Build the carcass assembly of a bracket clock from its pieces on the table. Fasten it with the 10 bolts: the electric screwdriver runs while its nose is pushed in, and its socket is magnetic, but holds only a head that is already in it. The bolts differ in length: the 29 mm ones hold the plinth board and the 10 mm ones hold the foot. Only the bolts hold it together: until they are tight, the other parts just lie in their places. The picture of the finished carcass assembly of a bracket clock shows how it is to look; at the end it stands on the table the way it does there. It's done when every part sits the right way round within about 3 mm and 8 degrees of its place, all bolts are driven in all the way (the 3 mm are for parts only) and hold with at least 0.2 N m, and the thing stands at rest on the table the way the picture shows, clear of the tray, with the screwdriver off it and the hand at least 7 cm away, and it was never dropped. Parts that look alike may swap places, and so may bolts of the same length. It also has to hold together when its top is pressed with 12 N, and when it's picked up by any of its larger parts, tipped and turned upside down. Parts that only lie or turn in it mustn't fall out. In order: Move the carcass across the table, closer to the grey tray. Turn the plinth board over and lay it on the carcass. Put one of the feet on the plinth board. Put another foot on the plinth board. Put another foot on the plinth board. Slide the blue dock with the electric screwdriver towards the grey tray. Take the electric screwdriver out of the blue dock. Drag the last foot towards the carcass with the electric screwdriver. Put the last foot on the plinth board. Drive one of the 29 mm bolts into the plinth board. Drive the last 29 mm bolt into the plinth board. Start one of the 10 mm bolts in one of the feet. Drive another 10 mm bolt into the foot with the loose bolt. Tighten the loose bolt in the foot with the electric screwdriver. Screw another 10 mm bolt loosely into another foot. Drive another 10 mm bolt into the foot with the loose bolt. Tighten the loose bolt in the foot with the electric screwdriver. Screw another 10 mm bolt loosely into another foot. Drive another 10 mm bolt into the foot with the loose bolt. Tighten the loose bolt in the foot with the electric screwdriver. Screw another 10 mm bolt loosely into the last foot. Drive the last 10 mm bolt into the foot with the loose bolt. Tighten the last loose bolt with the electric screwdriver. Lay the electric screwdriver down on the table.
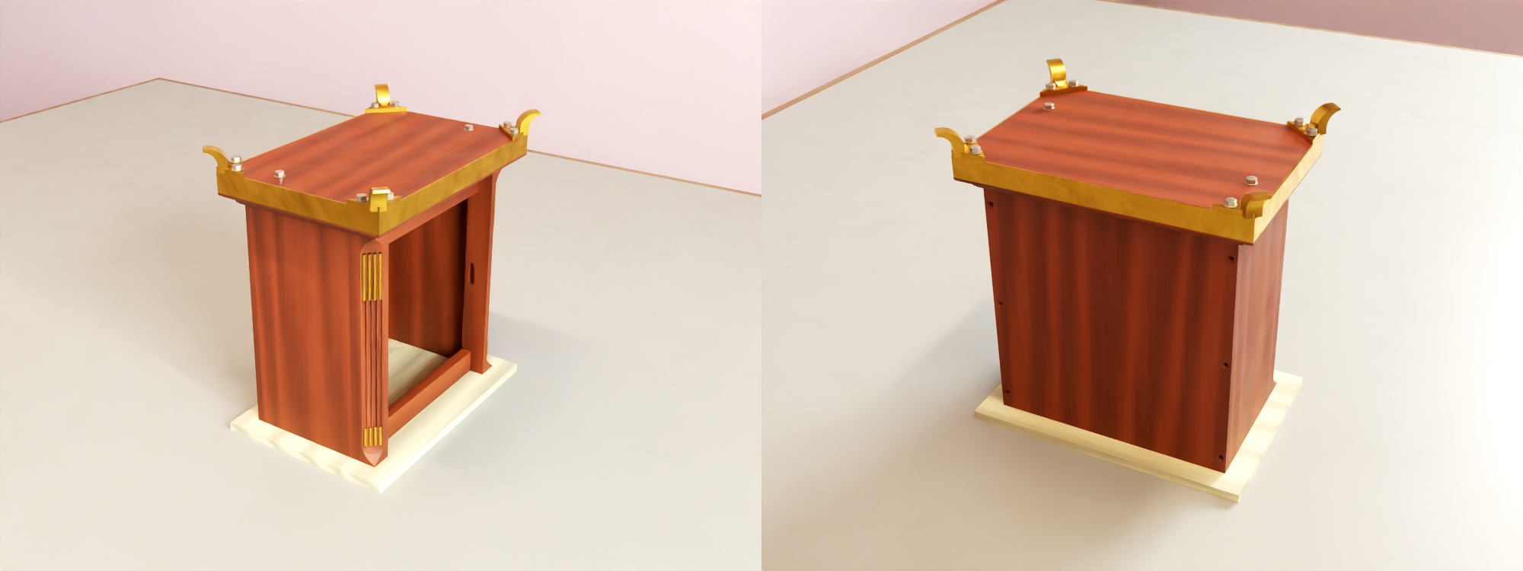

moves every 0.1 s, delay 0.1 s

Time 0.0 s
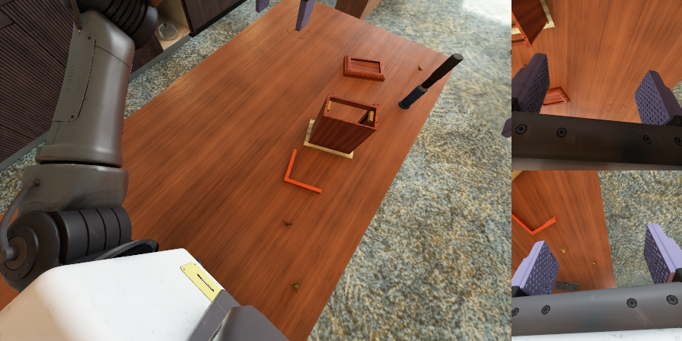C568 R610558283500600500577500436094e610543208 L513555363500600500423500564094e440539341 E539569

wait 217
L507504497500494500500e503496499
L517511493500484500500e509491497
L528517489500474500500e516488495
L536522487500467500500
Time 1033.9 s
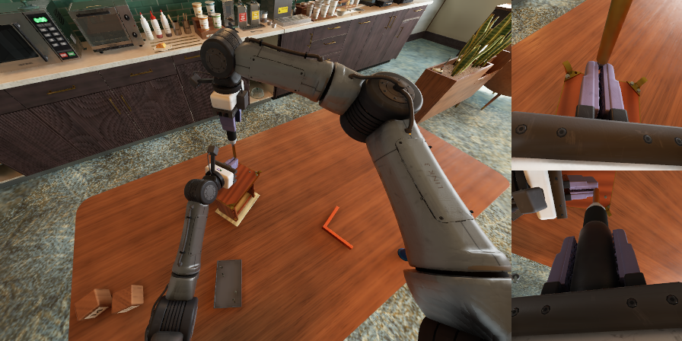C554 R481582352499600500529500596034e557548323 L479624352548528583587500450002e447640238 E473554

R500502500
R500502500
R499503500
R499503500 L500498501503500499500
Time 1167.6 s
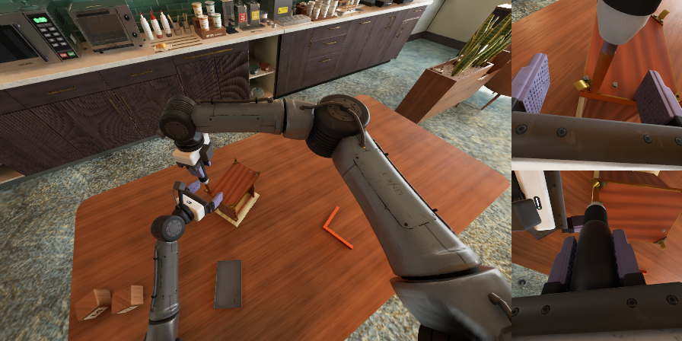C554 R458604328499600500529501596034e539557322 L456637330548526584587500450094e439653215 E473554

R500486500
R502483500 L499499500
R511481498e511487501 L498490497
R522478495 L496481494500501502460
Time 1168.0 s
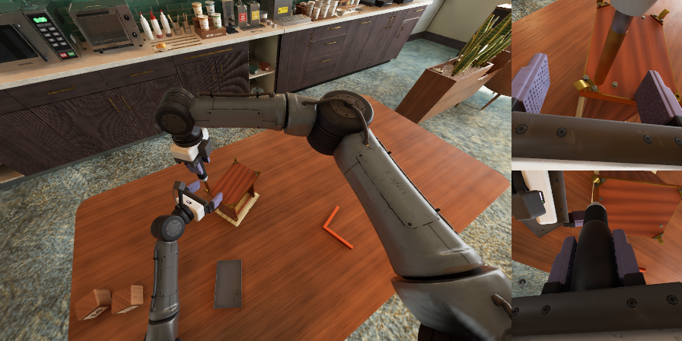C554 R458598327499600500529500596034e540555321 L456636330548527583587500450094e439653215 E473554

R533473492 L494481492503505510460
R538470490 L492489489505509519460
R539469490 L490498486507513526500
R536470490 L489504485508516530460
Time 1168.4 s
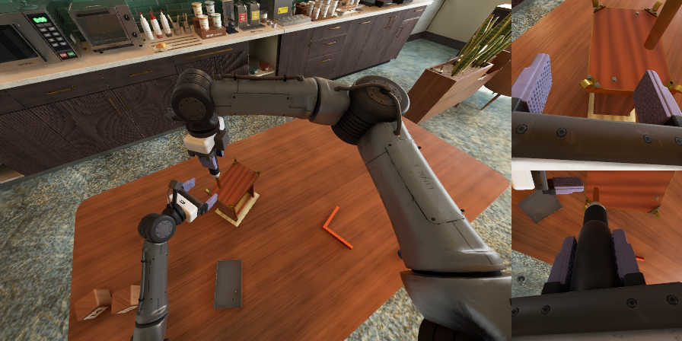C554 R472587324499600500529500596034e552549323 L453630325550532581580519443085e433651215 E473554

R530475492e528486498 L489508485509518533460
R521482494 L490508485509519533460
R511491497 L491509484509520531460
L492509483509521530460
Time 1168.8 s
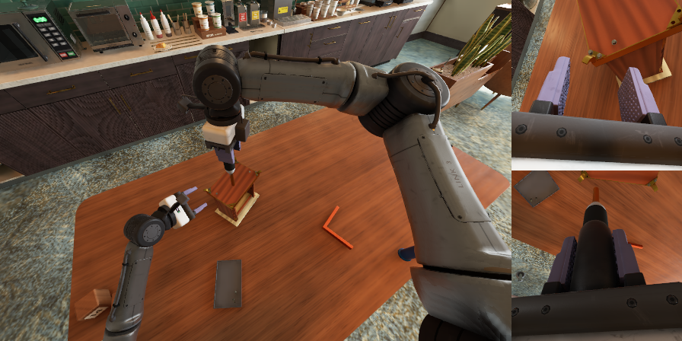C554 R483578321499600500529500596034e564544322 L449633319552546572545558431049e417645212 E473554

L493509482510522530464
L494508481510523529500
L495509481509525528500
L497509480509526527500
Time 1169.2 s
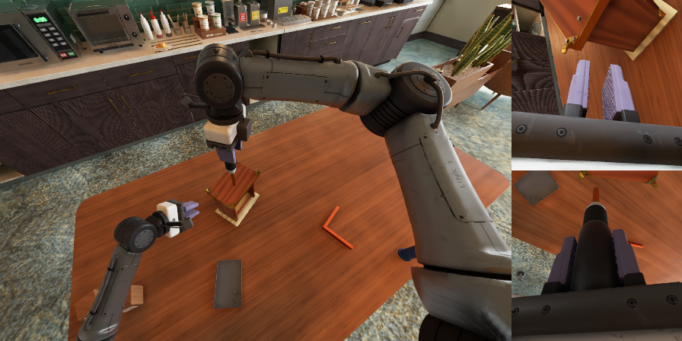C554 R484578321499600500529500596034e565544322 L446637311551559563492576435013e404639208 E473554

L498509480509527525500
L499509480509528524500
L500508480509529523500
L501508479509530523500
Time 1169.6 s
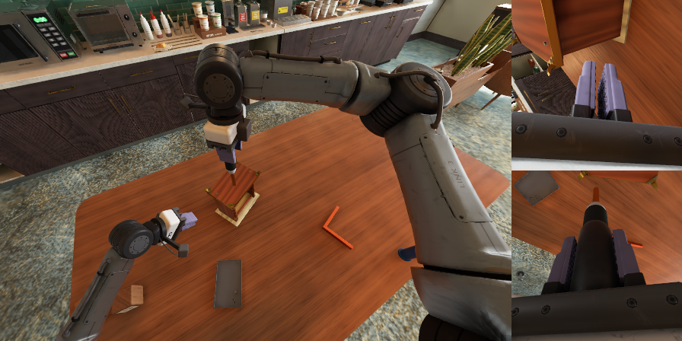C554 R484578321499600500529500596034e565544322 L445640303550570551443571459008e395632206 E473554

L503508478508531522500
L503508478508532520500
L504509478508532518500
L505508478508533517500
